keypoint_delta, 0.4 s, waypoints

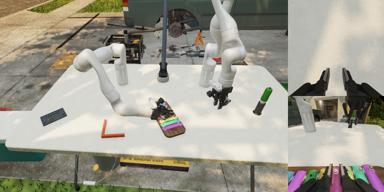R 136 745 764, 88 37 29, 32 0 -95, 16. L 415 679 755, 0 100 0, -33 0 95, 30. Camera 790, -2 62 78, 100 3 0

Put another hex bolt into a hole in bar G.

R500488500499501501499502501 L500500500
